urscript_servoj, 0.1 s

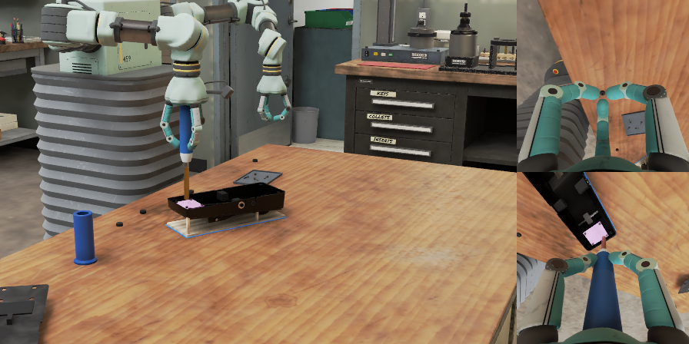R joints 102 54 -105 79 -115 105 -97, 541 -406 213, -2 1 -100, -4 -100 0, 23, tips 0 -18 145, 17 8 146, -18 11 146. L joints 108 66 -127 123 107 -81 -81, 380 344 120, 0 0 -100, 94 34 0, 12, tips 0 14 133, 12 -7 133, -12 -7 133. Torso joints 364. Base. Camera 1430 -1774 576, -44 86 -26, 89 46 0
servoj([1.7716, 0.9379, -1.8286, 1.3845, -2.0021, 1.8271, -1.6870]) # right
rq_move(214) # right
set_thumb([0.000, -0.018, 0.145]) # right
set_index([0.017, 0.008, 0.146]) # right
set_middle([-0.018, 0.011, 0.146]) # right
servoj([1.8787, 1.1551, -2.2214, 2.1539, 1.8723, -1.4116, -1.4135]) # left
rq_move(234) # left
set_thumb([0.000, 0.014, 0.133]) # left
set_index([0.012, -0.007, 0.133]) # left
set_middle([-0.012, -0.007, 0.133]) # left
set_torso([0.364])
set_base([0.000, 0.000, 0.0000])

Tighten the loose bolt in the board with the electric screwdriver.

servoj([1.7730, 0.9336, -1.8295, 1.3769, -2.0035, 1.8268, -1.6911]) # right
rq_move(241) # right
set_thumb([0.000, 0.007, 0.131]) # right
set_index([-0.015, -0.009, 0.122]) # right
set_middle([0.015, -0.009, 0.122]) # right
set_thumb([0.000, 0.014, 0.132]) # left
set_base([0.000, 0.000, -0.0003])
